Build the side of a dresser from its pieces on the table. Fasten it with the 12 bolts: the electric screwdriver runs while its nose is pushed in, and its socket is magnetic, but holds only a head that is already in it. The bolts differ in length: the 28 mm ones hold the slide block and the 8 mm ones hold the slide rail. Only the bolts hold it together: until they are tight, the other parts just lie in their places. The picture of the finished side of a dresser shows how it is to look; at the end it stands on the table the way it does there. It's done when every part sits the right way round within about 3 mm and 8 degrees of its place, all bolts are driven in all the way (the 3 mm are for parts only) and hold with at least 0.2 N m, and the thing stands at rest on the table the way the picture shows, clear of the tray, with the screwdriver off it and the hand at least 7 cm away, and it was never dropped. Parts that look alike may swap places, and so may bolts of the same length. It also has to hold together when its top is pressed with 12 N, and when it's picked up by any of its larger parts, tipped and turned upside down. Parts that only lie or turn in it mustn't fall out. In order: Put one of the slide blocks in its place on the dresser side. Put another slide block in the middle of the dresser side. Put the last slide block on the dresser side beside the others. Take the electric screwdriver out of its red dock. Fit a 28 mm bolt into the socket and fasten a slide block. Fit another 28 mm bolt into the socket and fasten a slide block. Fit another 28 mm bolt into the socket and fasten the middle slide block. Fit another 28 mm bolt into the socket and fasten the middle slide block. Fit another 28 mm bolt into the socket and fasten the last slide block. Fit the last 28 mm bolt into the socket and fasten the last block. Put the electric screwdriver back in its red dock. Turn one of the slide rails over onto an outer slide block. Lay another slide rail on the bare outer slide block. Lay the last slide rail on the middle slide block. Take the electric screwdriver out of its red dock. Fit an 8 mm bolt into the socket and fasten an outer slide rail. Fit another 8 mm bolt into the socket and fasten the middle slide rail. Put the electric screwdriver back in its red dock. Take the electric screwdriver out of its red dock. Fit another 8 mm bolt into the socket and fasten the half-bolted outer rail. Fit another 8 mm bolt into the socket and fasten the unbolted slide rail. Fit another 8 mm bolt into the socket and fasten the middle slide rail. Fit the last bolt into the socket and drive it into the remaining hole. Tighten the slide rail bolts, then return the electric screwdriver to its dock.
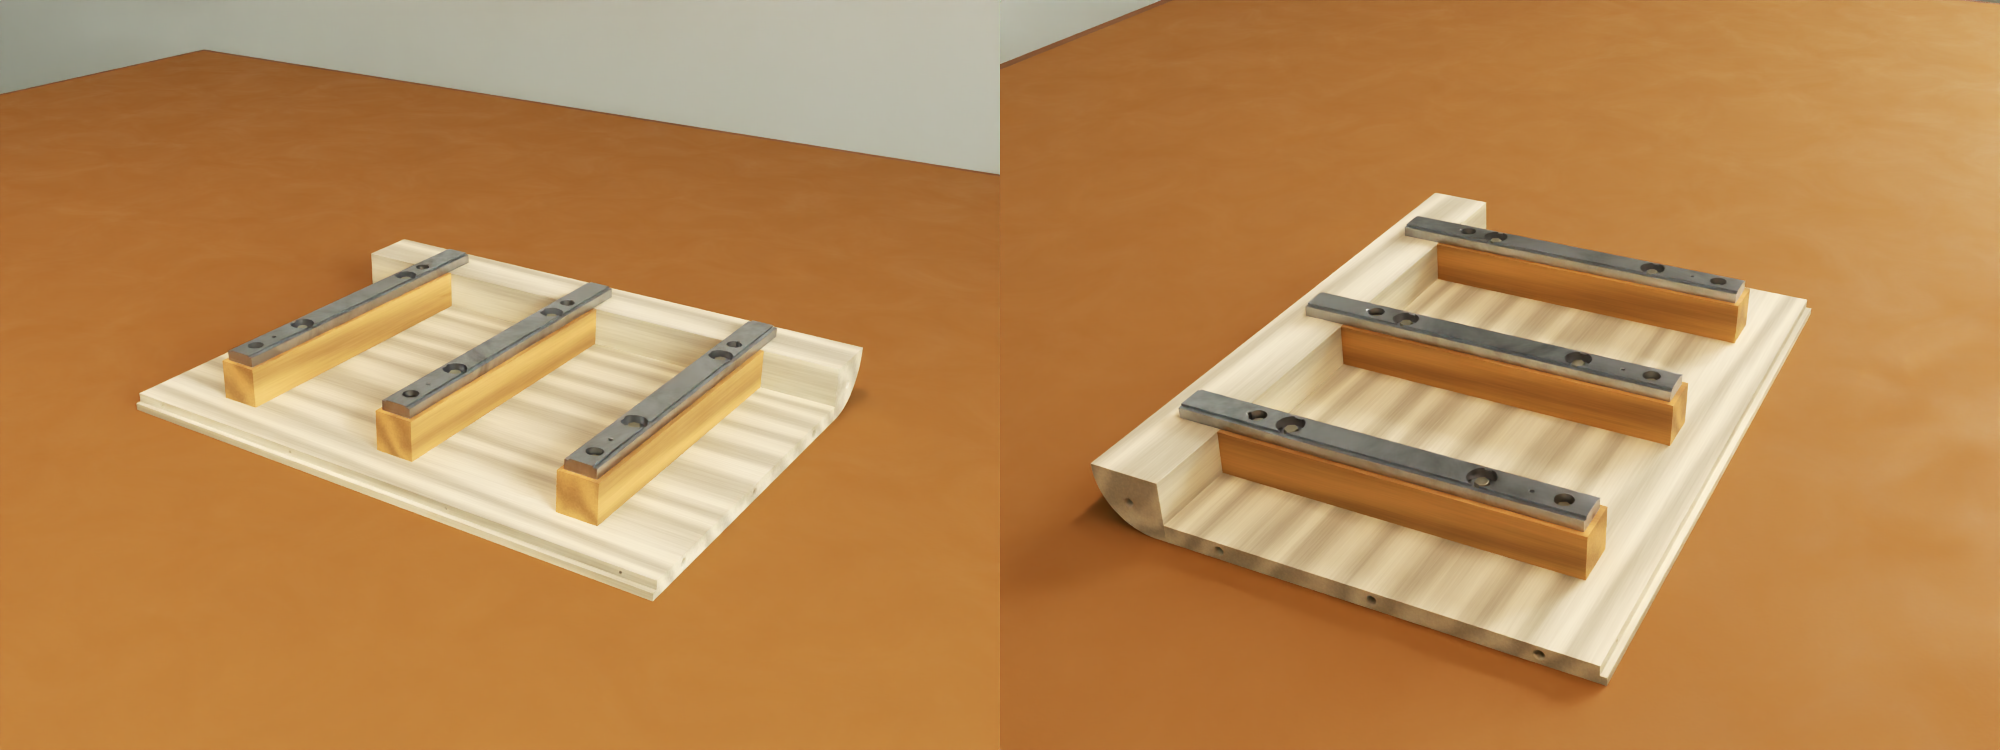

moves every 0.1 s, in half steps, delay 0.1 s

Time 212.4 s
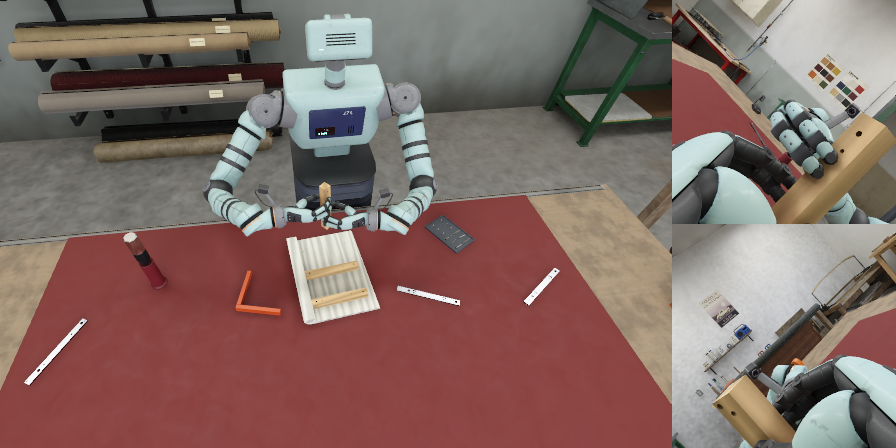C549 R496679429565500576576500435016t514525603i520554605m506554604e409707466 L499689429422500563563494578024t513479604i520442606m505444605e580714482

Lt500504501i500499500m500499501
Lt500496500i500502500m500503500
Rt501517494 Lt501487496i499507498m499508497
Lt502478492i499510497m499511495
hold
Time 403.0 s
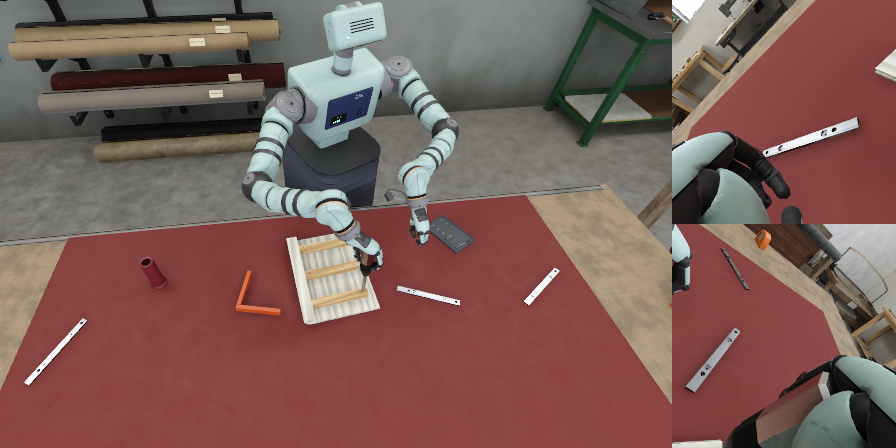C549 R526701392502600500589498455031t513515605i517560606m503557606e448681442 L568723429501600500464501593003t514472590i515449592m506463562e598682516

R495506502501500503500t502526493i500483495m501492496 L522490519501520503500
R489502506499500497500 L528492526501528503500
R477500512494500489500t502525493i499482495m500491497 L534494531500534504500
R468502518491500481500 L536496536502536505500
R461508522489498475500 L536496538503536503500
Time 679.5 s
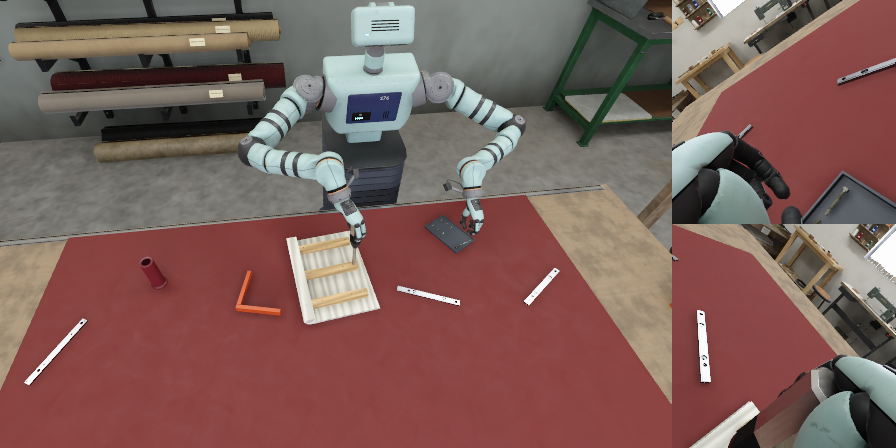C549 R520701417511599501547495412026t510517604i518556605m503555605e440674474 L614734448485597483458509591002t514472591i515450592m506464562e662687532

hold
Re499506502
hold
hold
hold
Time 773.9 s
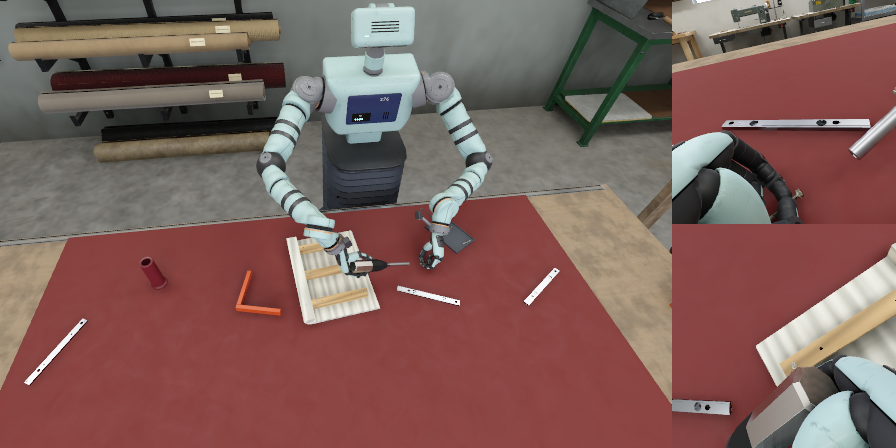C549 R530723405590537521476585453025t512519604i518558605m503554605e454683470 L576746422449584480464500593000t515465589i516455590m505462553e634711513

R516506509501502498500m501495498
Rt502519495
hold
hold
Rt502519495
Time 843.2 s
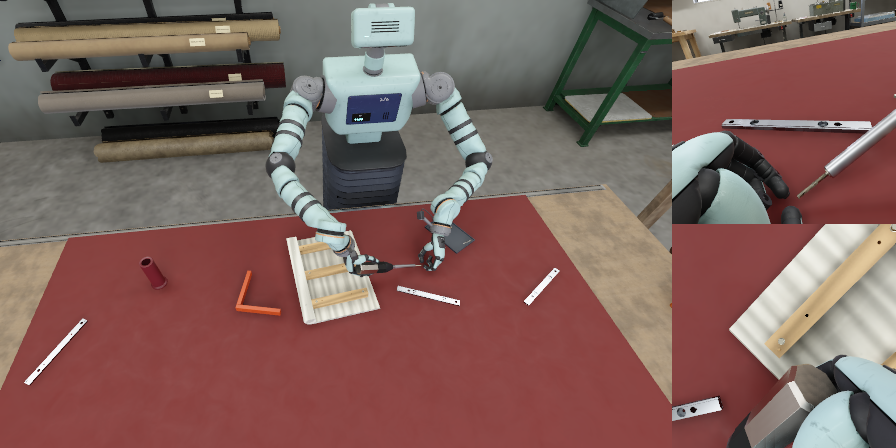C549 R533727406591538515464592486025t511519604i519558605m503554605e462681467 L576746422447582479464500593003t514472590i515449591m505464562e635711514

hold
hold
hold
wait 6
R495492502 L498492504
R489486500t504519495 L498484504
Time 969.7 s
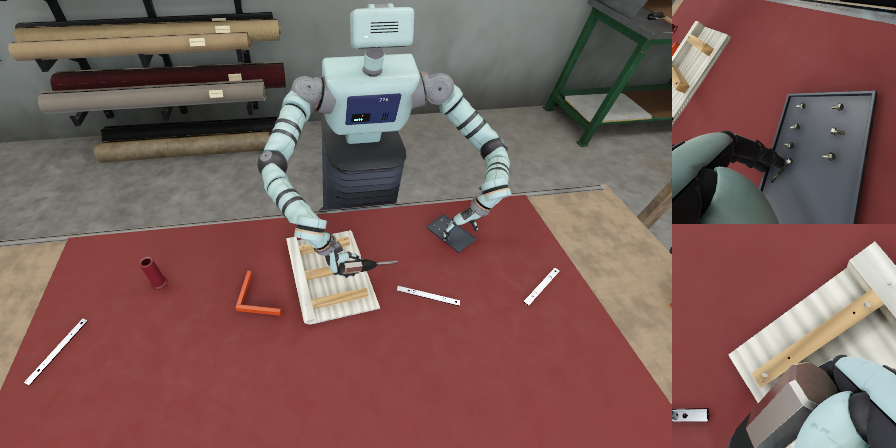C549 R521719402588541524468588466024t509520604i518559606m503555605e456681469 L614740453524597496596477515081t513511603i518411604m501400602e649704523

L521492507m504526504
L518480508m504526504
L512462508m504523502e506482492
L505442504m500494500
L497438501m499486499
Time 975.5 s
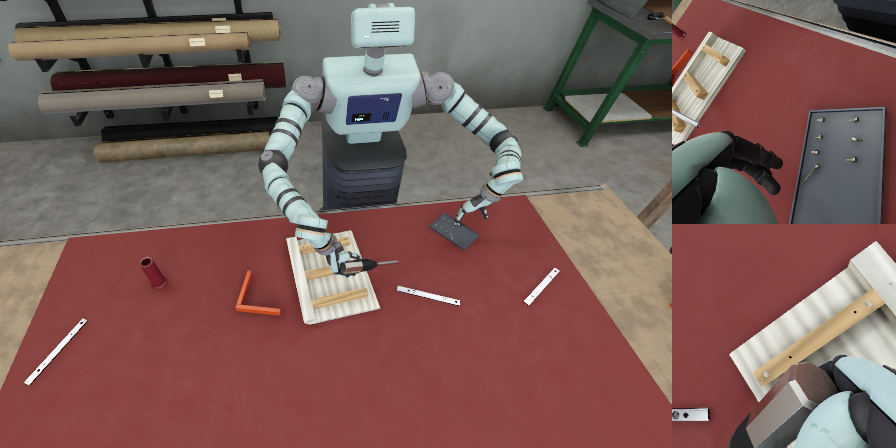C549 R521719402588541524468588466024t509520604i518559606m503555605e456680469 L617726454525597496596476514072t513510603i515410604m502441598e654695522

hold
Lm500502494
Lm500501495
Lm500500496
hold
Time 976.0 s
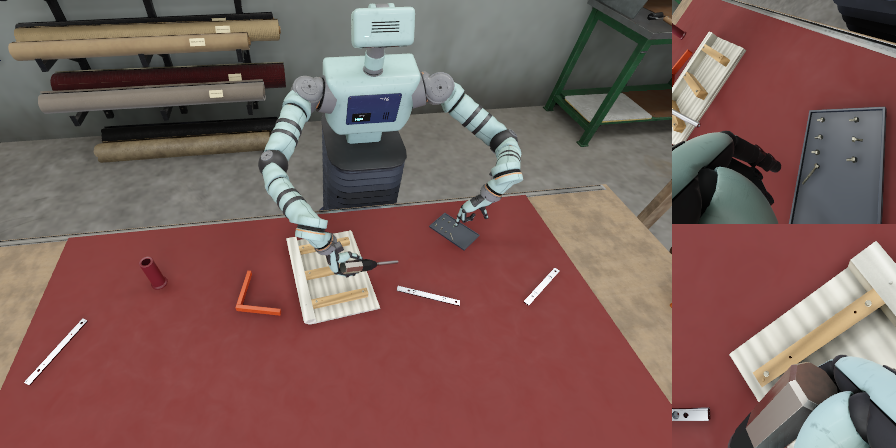C549 R521719402588541524468588466024t509520604i518559606m503555605e456680469 L617726454525597496596475514060t513510603i513411604m505464565e654695522

hold
R498490504 Lt500491501i500509500
R498480504499504497500 L497496501501502503500t500488496i500515492
R498476505498506495500 L495498498502502505500t500485490i500515488
R496484505497508492500 L492498494506502507500t500488487i500511488
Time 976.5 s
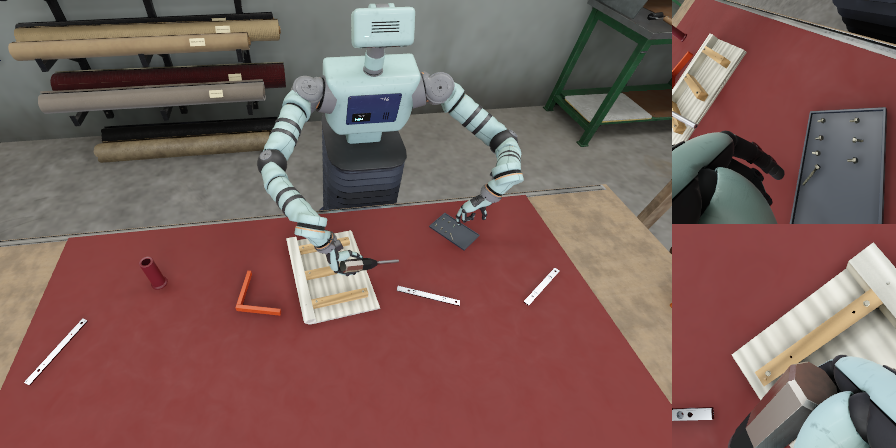C549 R521717402589540522469589466024t509520604i518559606m503555605e455680469 L617726453524597497596477513043t513500602i513425601m505464563e654695521

R497496503497510492500 L491498491508504510500t500490490i501510494
R498510504498508495500 L489498491509504513500t500489495i501511498
R498514504500506496500 L489500491510504511500t501489498i501510499
R498506504 L490502489510506511500t501488500i501512500
L491502487509506513500t501491500i501508500
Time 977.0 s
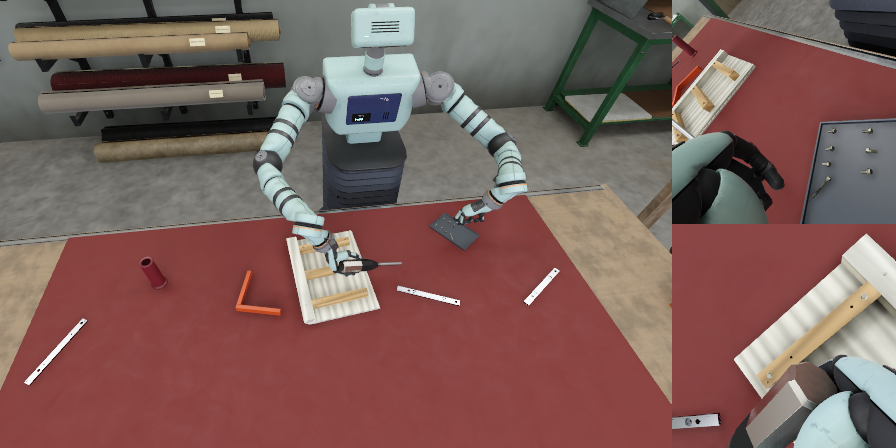C549 R521719402592536515471590467024t509520604i518559606m503555605e452683471 L614727451514599505599486508018t514483591i514441591m505464563e651694516

L488500488509506513500
L488498488510506511500t500496500i500504500
L488498488510506511500t500500499i500502499
L487502490508506510500t500498497i501509496m500500498
L489504491508506510500t501490494i503514492m500500497
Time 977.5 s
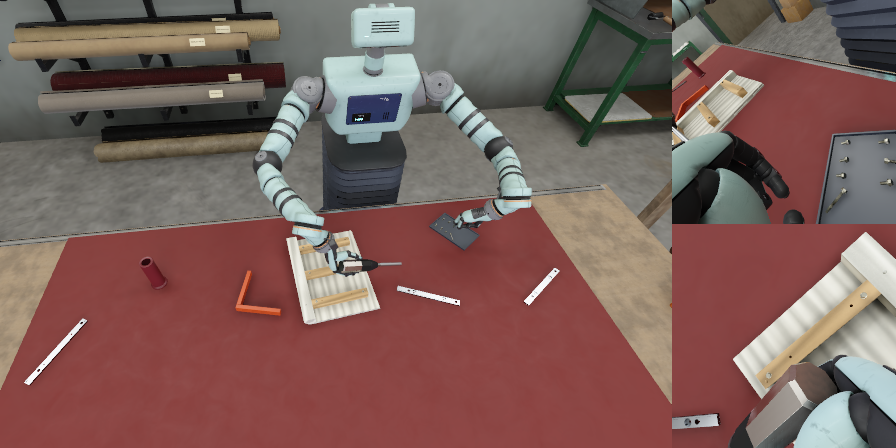C549 R521719402592536515471590467024t509520604i518559606m503555605e451683471 L610728446502599516600498501005t514475590i515450591m505464562e644693508

L492510494507504508500t502484491i504517489
L493518497505504504500t502487494i502510494m500500497
R498496504 L496520498503502503500t500503503i498491506m500500502
L497518501i498491505m500500502
L498512504t499504503
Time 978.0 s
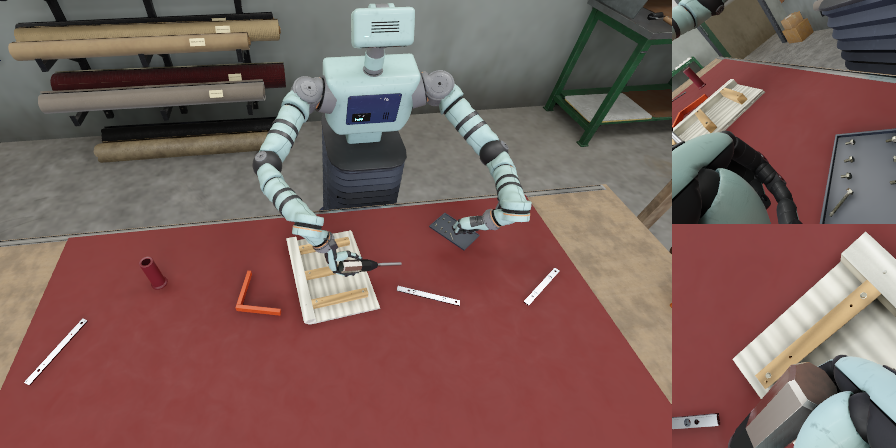C549 R521719402592536515471590467024t509520604i518559606m503555605e451683471 L609732445497598521600503498000t515468588i516456589m505464560e640694504

Lm500500502
Lt500501501
L498496504
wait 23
Rm501492496
hold
hold
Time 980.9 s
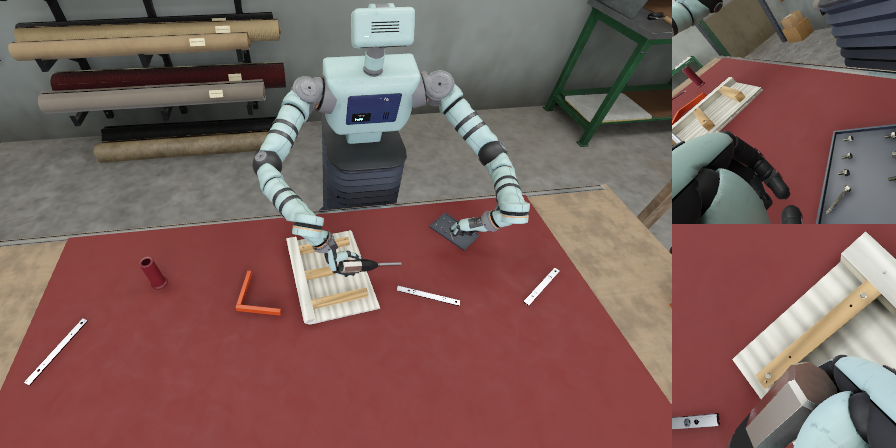C549 R521719402592536515471590467024t509520604i518559606m503554605e451683471 L609734445498598520600503498002t515472590i515450592m505464563e640695505

Rm501492497
hold
Lt500502500i500498500
L499502508t500503500i500497500
L497508512
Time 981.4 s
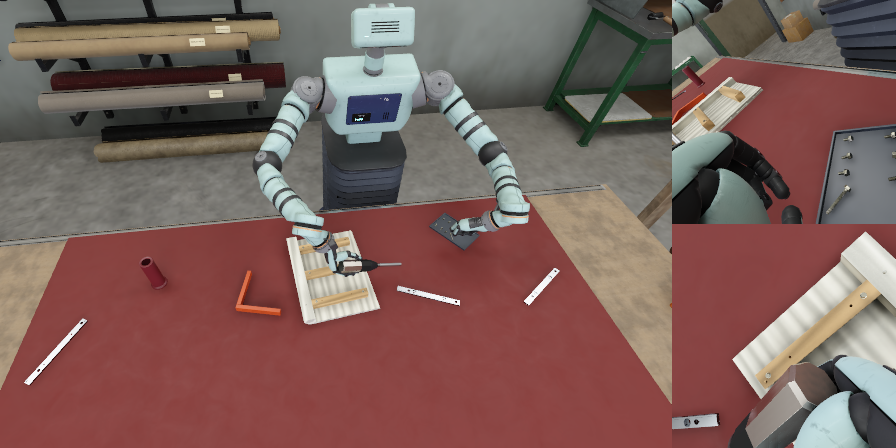C549 R521719402592536515471590467024t509520604i519559606m504555605e451683471 L609734445498598520600503498003t515472590i515449592m505464563e640695505

L496516518500502500500
L493526525
L491532529500502500500
Rt505520494 L492532527500504500500
L494528524
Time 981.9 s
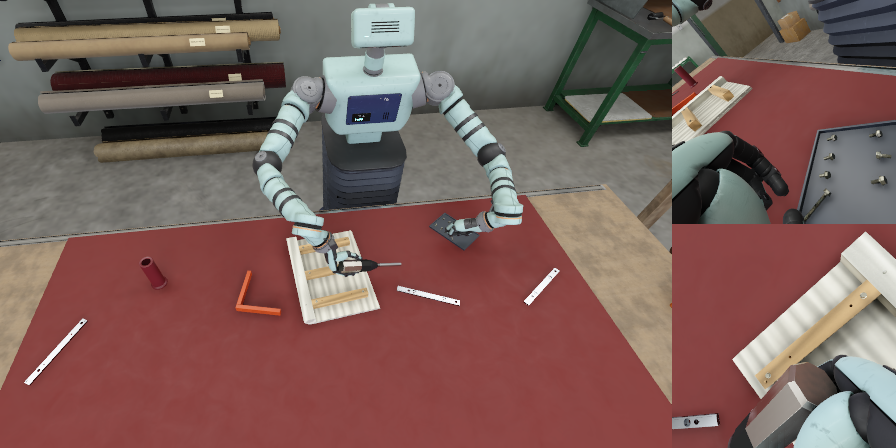C549 R521719402592536515471590467024t509520604i519559606m504555605e451683471 L607740450498598521600503497007t515474590i515447592m505464563e641700509

L496524518
Rt503521494 L499518513
L498512505
L498508504
L501504503
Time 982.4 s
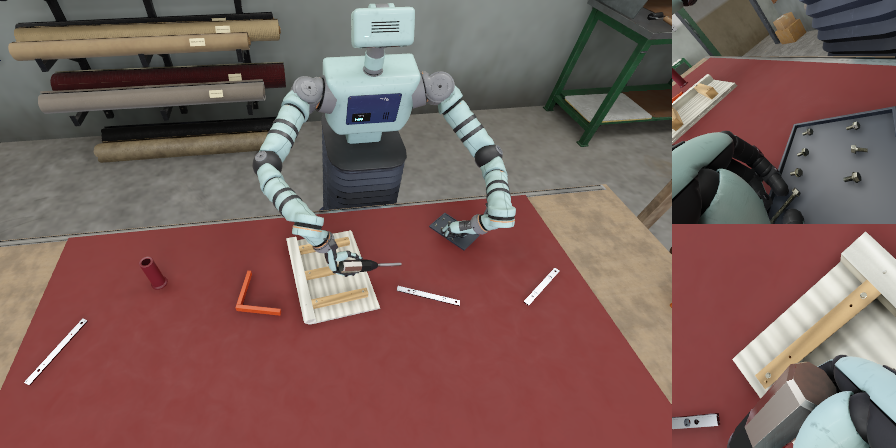C549 R521719402592536515471590467024t510520604i519559606m504554605e451683471 L606747454498598521600503495006t515474590i515447592m505464563e640704512

L501506503
Lt500498501i500501501
Lt500497500i500502500m500500499
Lt501490496i501509495m500500498
Lt502484492i503515491m500500497
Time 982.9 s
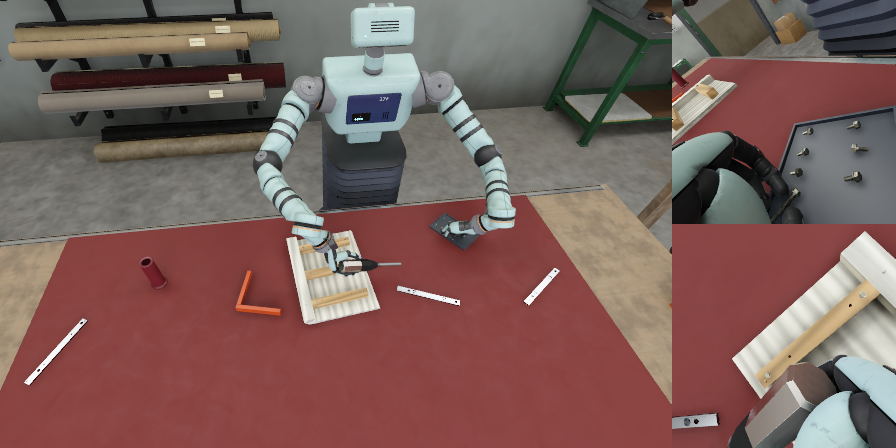C549 R521719403592535515471590466024t509520604i519559605m504554605e451683471 L606747454498598520600503495004t515472590i515448591m505464562e640704512

L503504503499500497500t502484491i503516491m500500497
L503502503t501488494i502511495m500500497
Lt501490496i502509497m500500497
Lt500492497i501508498
Lm500500497
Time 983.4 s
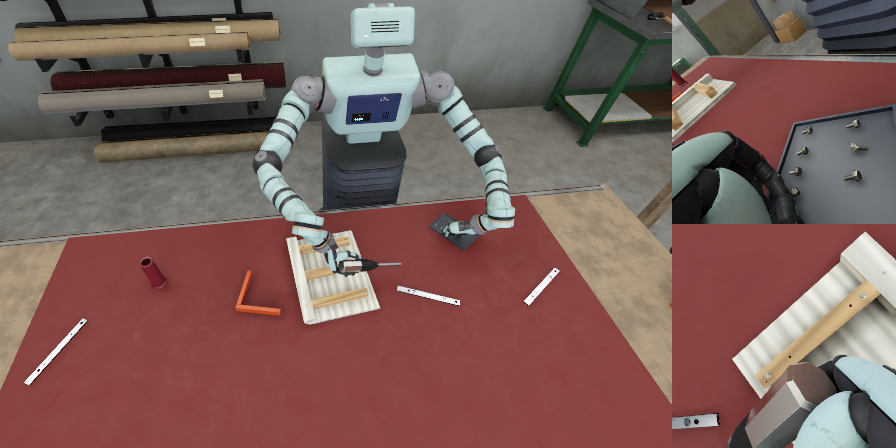C549 R521719402592535515471590466024t509520604i519559605m504554605e451683471 L606747453498598520600503495000t516464587i516455587m505464558e640704512

Lt500494498i501506499
Lt500497499i500504500m500499499
L503502503t499499501i499501502m500499501
Lt499501501i499500502m500500502
Lt499500500m500500502
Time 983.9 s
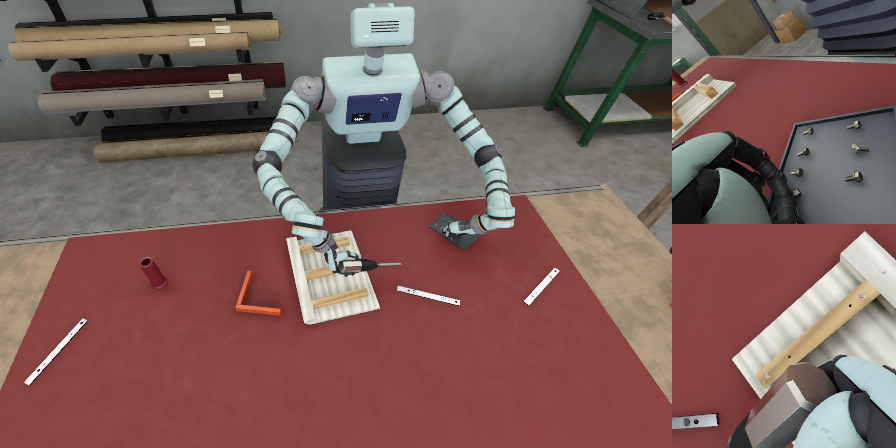C549 R521719402592535515471590467024t509520604i519559605m504554605e451683471 L606747453498598520600503495000t516465588i517456589m505463556e640704512

Lt500498500i500501501m500500502
L501498503t500497499i500502501
hold
L501498503t500496498i500503499
Lt500495498i500504499
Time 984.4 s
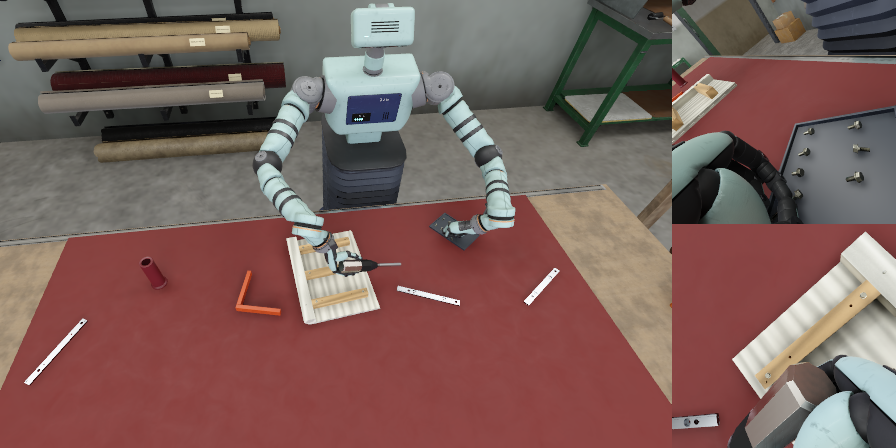C549 R521719402592535515471590467024t509520604i519559605m504554605e451683471 L606747453499598520600502495000t515466589i517456589m505463558e640704512

Lt501494497m500500499
Li501505498
Lt501493497
L501500503t500496498i500503499
L504502502t500498499i500501500
Lm500500501
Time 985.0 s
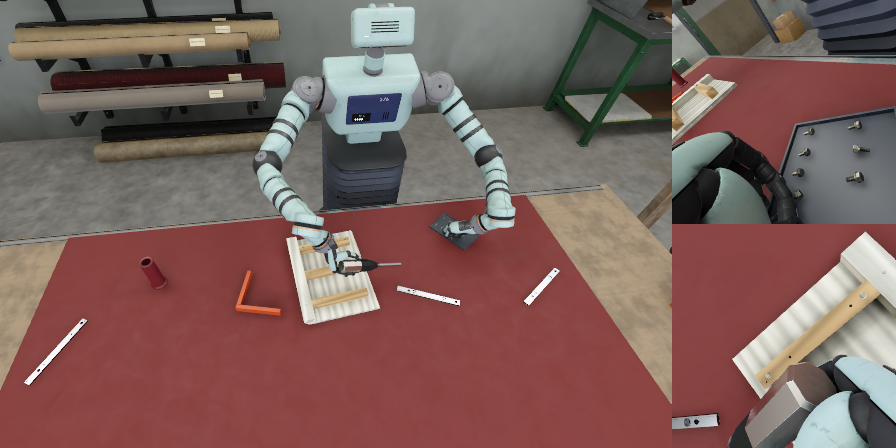C549 R521719402592536515471590467024t509520604i519559605m504554605e451683471 L606747453499598520600502495000t515465589i516457590m505463557e640703512

L502500501
L501498503t500497499i500502500
L501494503i500503500
L501490503t501496498i501503499
L501486503t501495498i501504498
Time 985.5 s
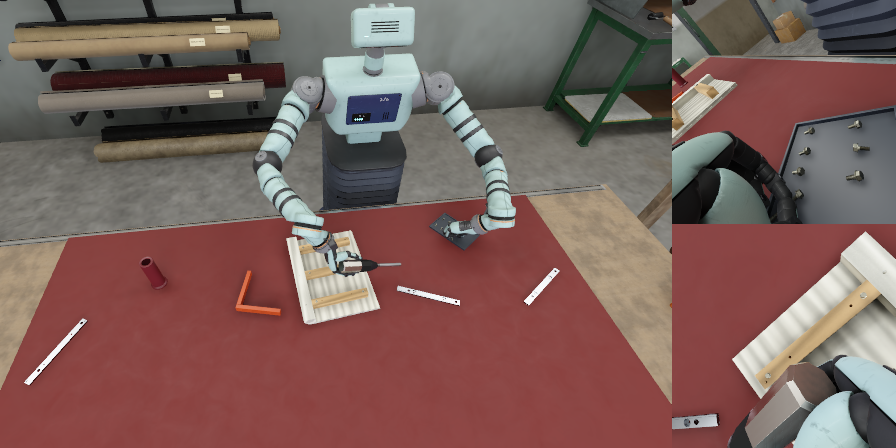C549 R521719402592535515471590467024t509520604i519559605m504554605e451683471 L607747453499598520600502495000t515465589i516456590m505463558e641703512

L501484503t501494497i501505497
L501486503t501493497m500500499
L499490502t501493496i501506497
Lt501492496i501507497
Li500507496
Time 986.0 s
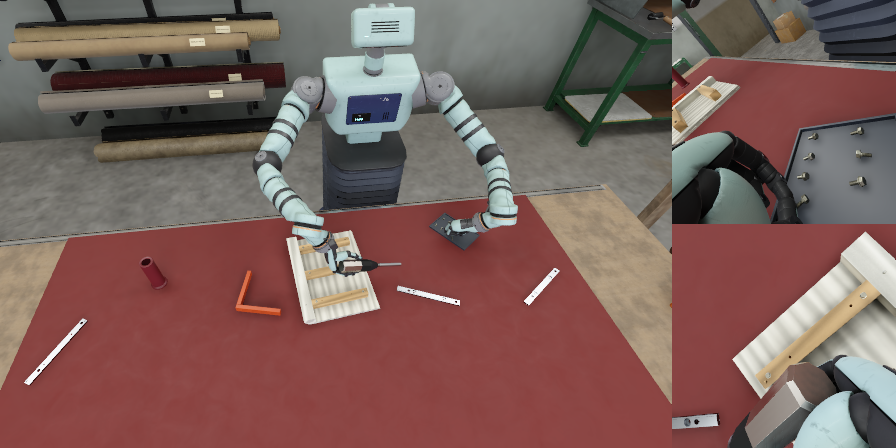C549 R521719402592536515471590467024t509520604i519559605m504554605e451683471 L607744453499598520600502495000t515465590i517457590m505463558e641702512

L500496504t501491495i499508496m500500499
Lt502490494i499508495
hold
Lt503489494i500510494m500500499
Lt504488493i502511493
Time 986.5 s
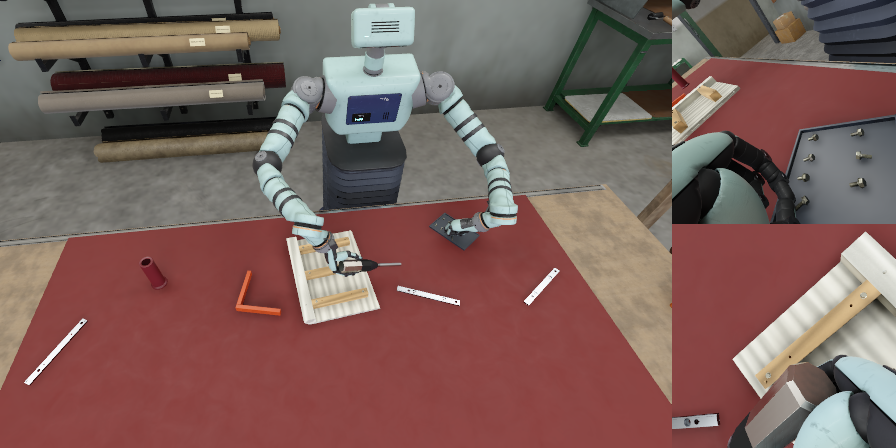C549 R521719402592536515471590467024t509520604i519559605m504554605e451683471 L607744453499598520600502495000t513464590i517457591m505463557e642702512

hold
Lt504487492i503512492m500500499
Lt504486491i503512491
Rm500493498 Lt504485491i503513491
Lt504485490i503513490
Li503514489m500500499
Lt505484489i504515489
Lt505483488i504515488
Rm501493497 Li504516488m500499499
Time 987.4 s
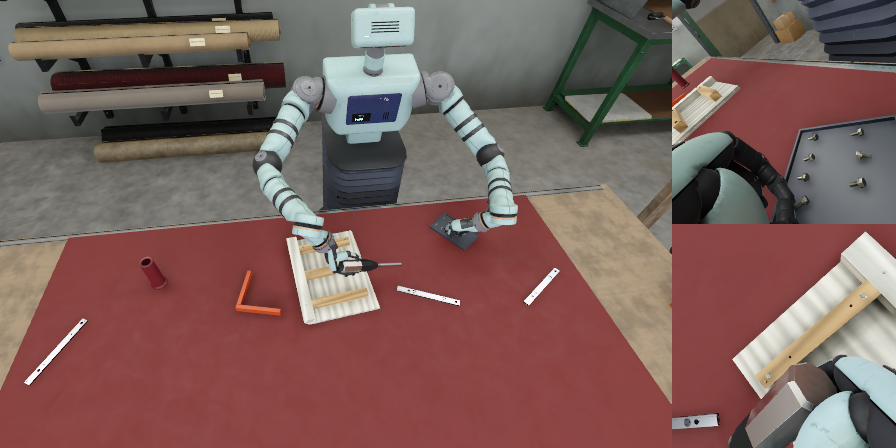C549 R521719402592536515471590467024t509520604i518559605m503554605e451683471 L607744453499598520600502495000t513464590i516457591m506463554e642702512

hold
Rt503521493 Lt504486490i503513490m500500501
Lt503495496i501504496m500502503
Lt502505500i499494500m500501507
Lt502507500i499492500m500500504
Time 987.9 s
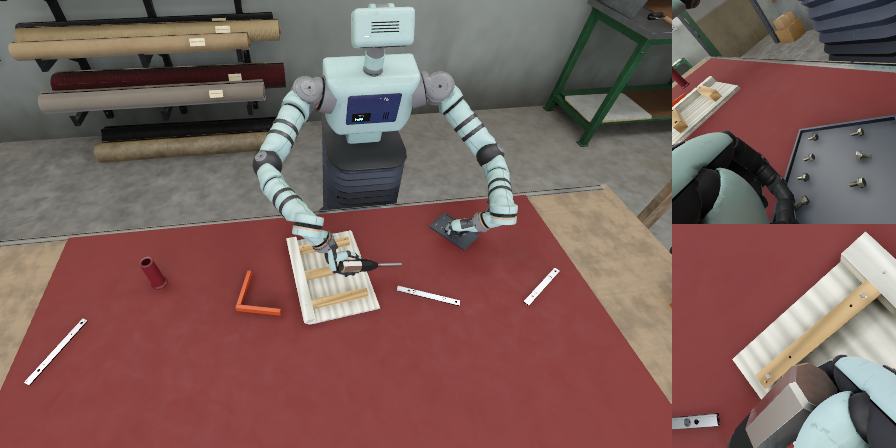C549 R521719402592536515471590467024t508520604i519559605m504555605e451683471 L607744453499598520600502495000t513464590i516457591m506464556e642702512

Lm500500503
Lm500500502
hold
Lm500500502
Rt505521494 L499496502
L499494502
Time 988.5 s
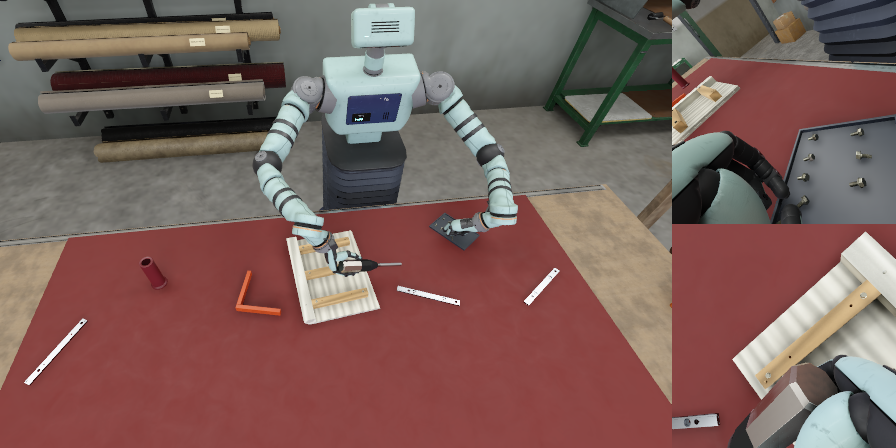C549 R521719402592536515471590467024t508520603i519559605m504555605e451683471 L607744453499598520600502495002t515471590i515449591m506464561e642702512

L500488500
L501478498
L504466486
L508456473501500498500
L507460470500500496500
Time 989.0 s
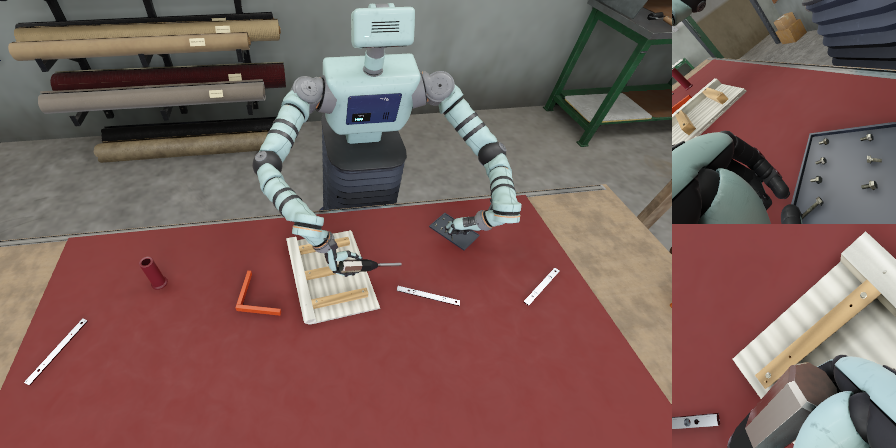C549 R521719402592536515471590467024t509520604i519559605m504555605e451683471 L608739450499598520600502495002t515471590i515449591m506464562e642699510

L504470476
L502482486
L502490496
hold
hold
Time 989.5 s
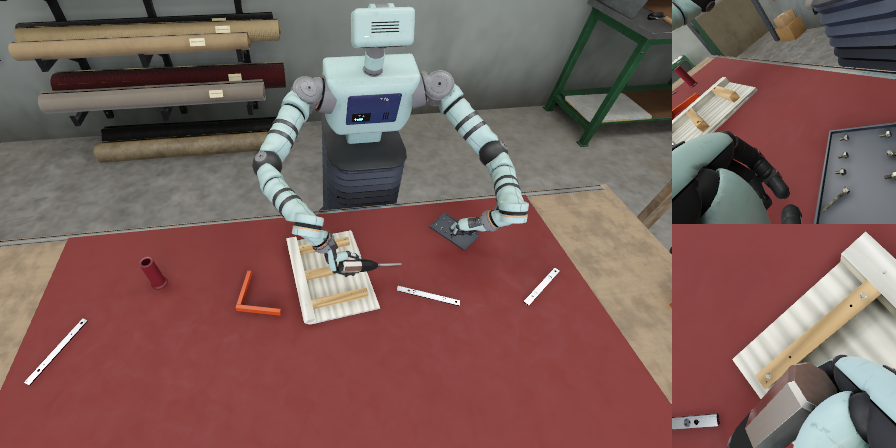C549 R521719402592536515471590467024t509520604i519559605m504555605e451683471 L609734445501598520600500495002t515471590i515449591m506464562e640694504

L498496504
hold
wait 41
R498490505499498502500 L499496502500502500500
R497482507497494503500 L497496501500506500500
R492468512495486506500 L494498499500512500500
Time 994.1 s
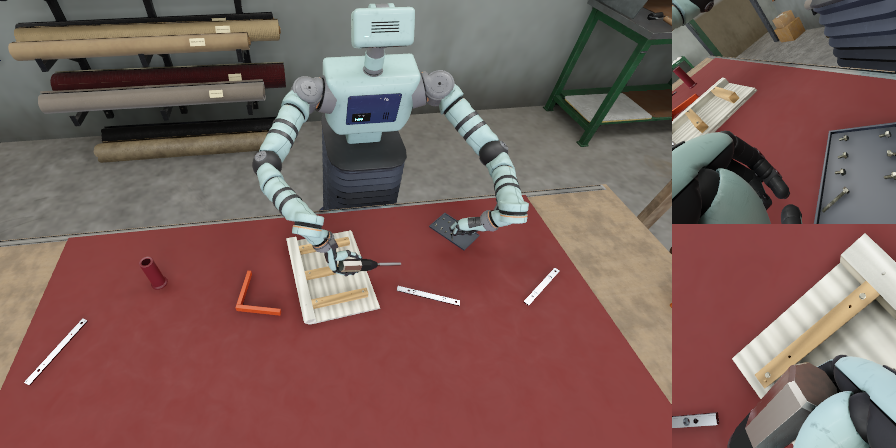C549 R520718403592537516470589465024t509520604i519559605m504555605e451682471 L609734445501598520600501493002t515471590i515449591m506464562e639694504

R486452520493478510500 L492498499499518502500
R485444524490474513500m500493498 L491498500501518503500
R486446527487470514500 L493496501499514502500
R488450527486468516500 L497496503499508502500
R487456529486468516500 L499496502500504500500
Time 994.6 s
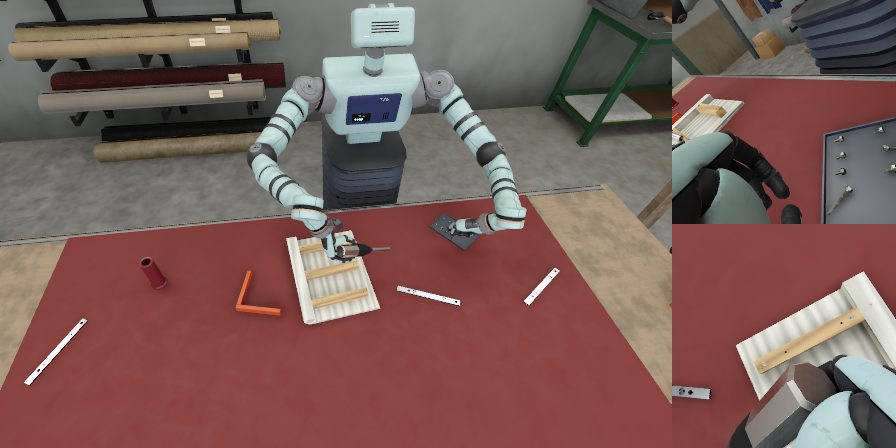C549 R517707408581549532470582451024t509520604i518559605m503554605e448676470 L607734445502598520598502480002t515471590i515449591m506464562e636692500

R487462529486470516500
R488466527487470514500
R488468526485470513500
R488472527484470515500
R488474527484470515500
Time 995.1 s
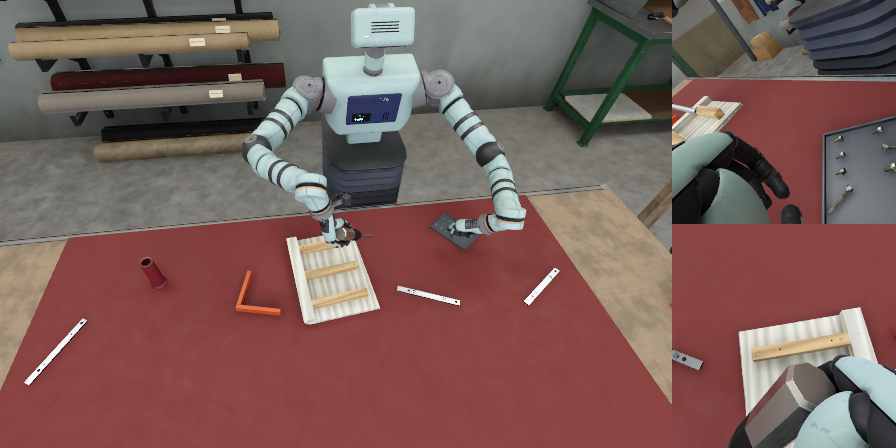C549 R513700416562565544475570433024t509520604i518559605m503554605e445669471 L607734444502598521598502479002t515471590i515449591m506464562e635692499

R486474527485470513500
R485474528483470512500
R485474528482470511500
R485474528482472511500
R486476531482472511500
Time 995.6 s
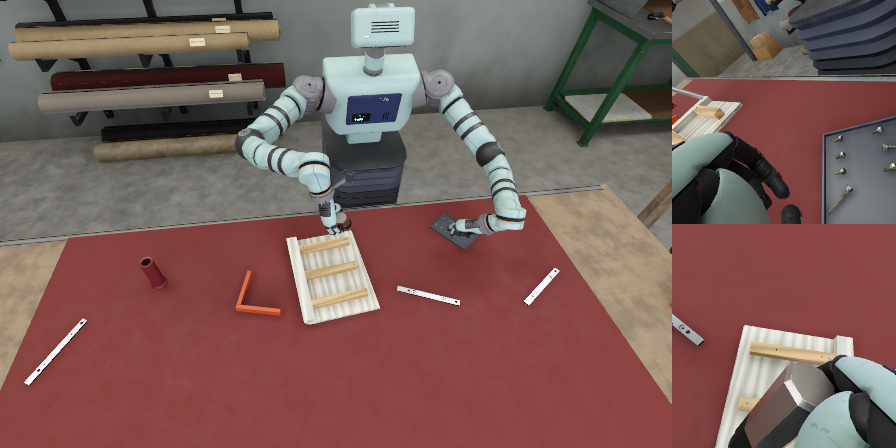C549 R508694423540579546488554417024t509520604i518559605m503554605e441665473 L607734444502598521598502479002t515471590i515449591m506464562e635692499

R486478531482472511500
R486480531482472511500
R484480530480472511500
R483482532481472509500
R483482532481474509500
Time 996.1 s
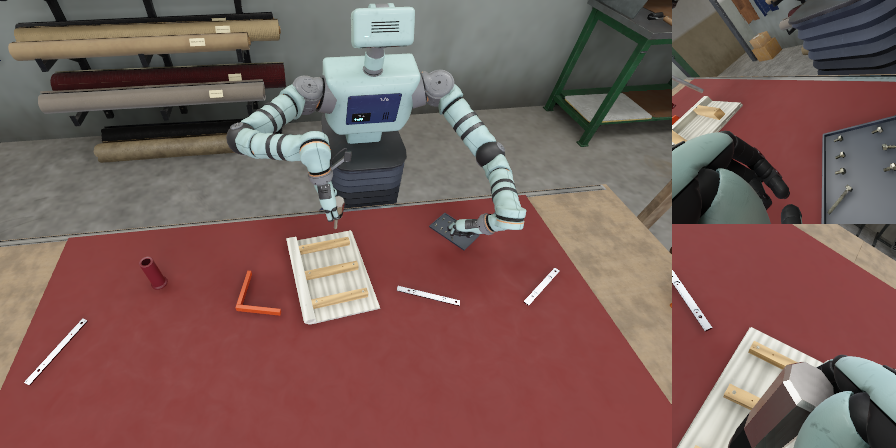C549 R504690431519591537507537407024t509520604i518559605m503554605e435663476 L607734444502598521598502479002t515471590i515449591m506464562e635692499

R484480530479474508500e480508515
R486478531477472507500
R486476531477474507500
R485472533478474505500t504522493
R483470534478474505500
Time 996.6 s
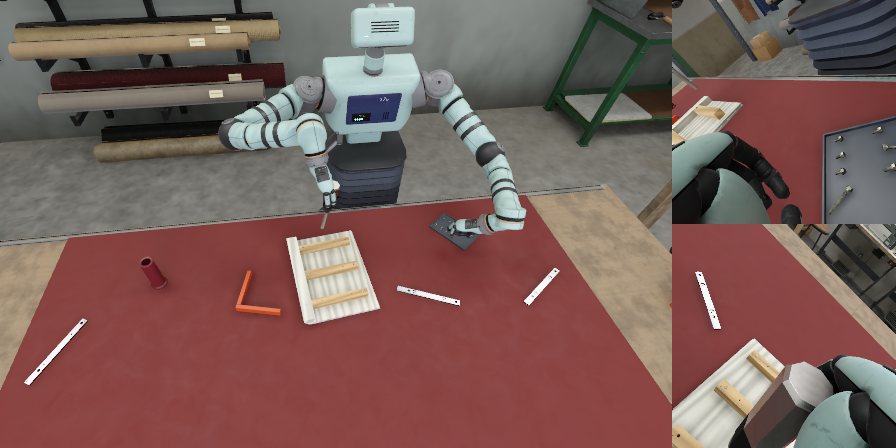C549 R499686438504598520528518406024t509520604i518559605m503554605e427663482 L607734444502598521598502479002t515471590i515449591m506464562e635692499

R483470534479474504500
R483474532481474503500
R488482526487472505500
R497494516495470506500
R502502510501468507500
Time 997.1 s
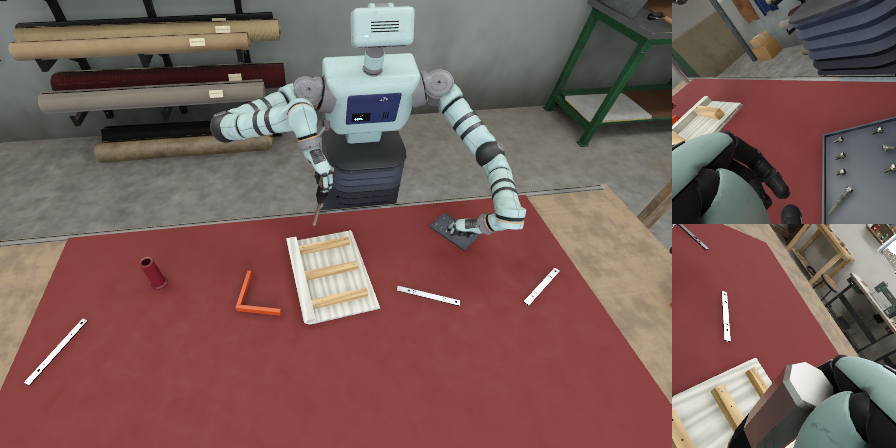C549 R495681445497600502552504415024t509520604i518559605m503554605e420662490 L607734445502598520598502479002t515471590i515449591m506464562e635692499

R505508504504466511500
R505510502506466511500
R507508503506466511500e521520477
R507508503505466513500 L500496504
R507510503502468514500
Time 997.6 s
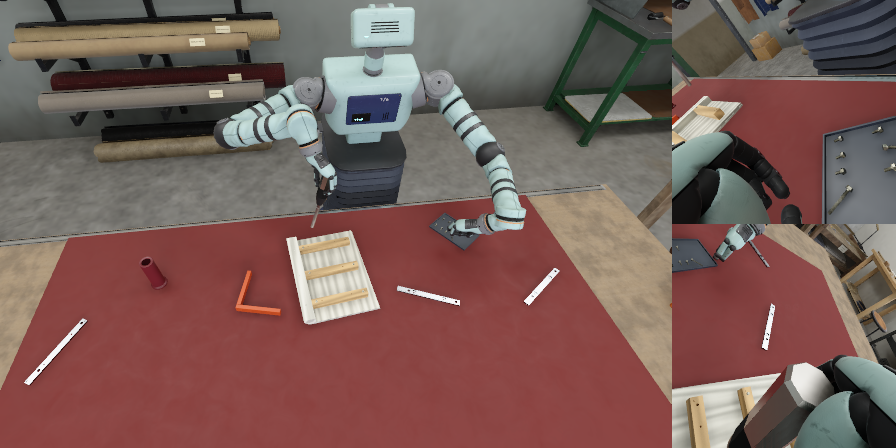C549 R496685446486599504575513436024t509520604i518559605m503554605e422666488 L607734444502598520598502479002t515471590i515449591m506464562e635692499

R507510503501468513500t503522493
R508510506501466512500
R508510506501466512500
R506508505499466513500
R506508505499466513500
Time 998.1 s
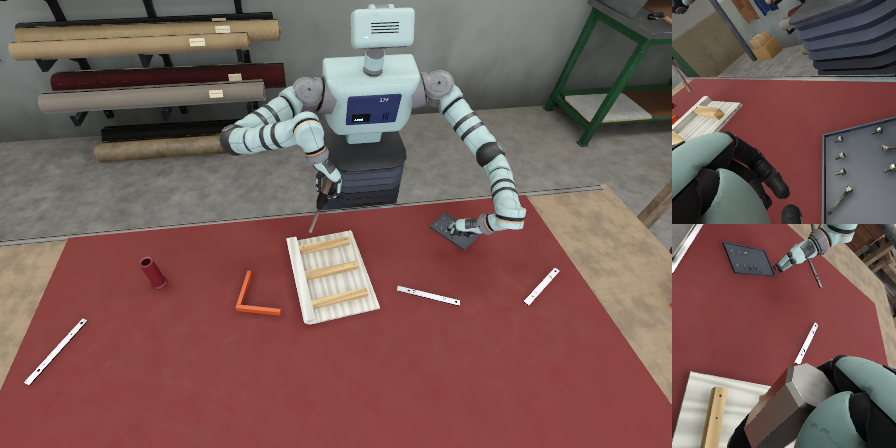C549 R497689446474596499590524463024t509520604i518559605m503554606e427669483 L607734445502598520598502479002t515471590i515449591m506464562e635692499

R506510505499466513500
R506508505499466513500e522516486
R506504505497468512500
R508504506495466511500
R506504507494466513500
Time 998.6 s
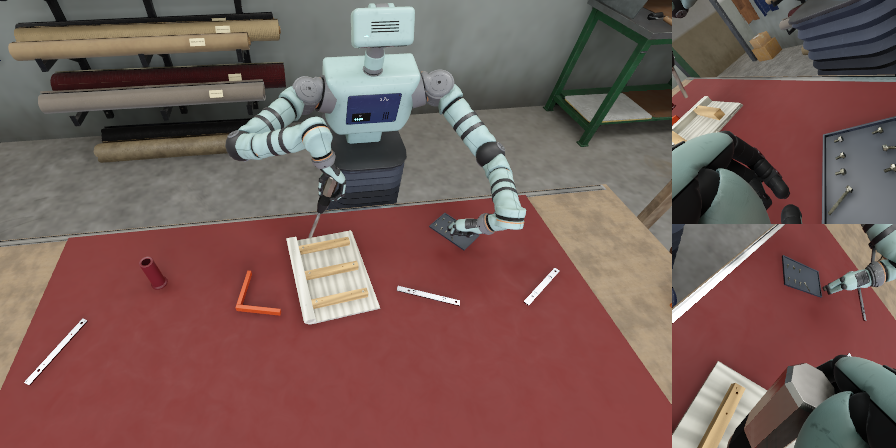C549 R499692446465593487594534492024t509520604i518559605m503554606e431671480 L607734444502598521598502479002t515471590i515449591m506464562e635692499

R506502507494466513500
R504502506495466511500
R504504506493466510500t504522493
R504504506493466510500
R505504509493466510500
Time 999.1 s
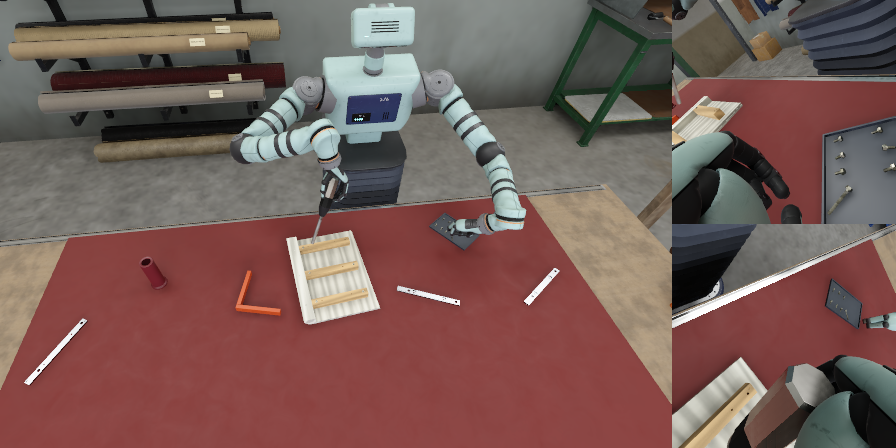C549 R500695447462587468586546523024t509520604i518559605m503554606e435673477 L607734444502598520598502479002t515471590i515449591m506464562e635692499

R505504509491468509500e513520495
R504506506491466509500
R504506506492466507500
R503506508490466507500
R503508508490466508500
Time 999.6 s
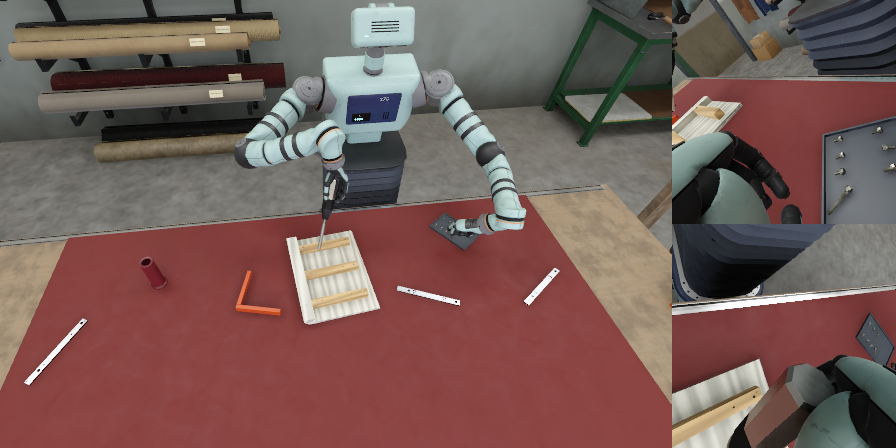C549 R501697447468581451573554543024t509520604i518559605m503554606e437677477 L607734444502598520598502479002t515471590i515449591m506464562e635692499

R501506507490466507500
R501506507490466507500
R501506507489466506500t505521493e506532505
R501508507489466504500
R501508507489466504500
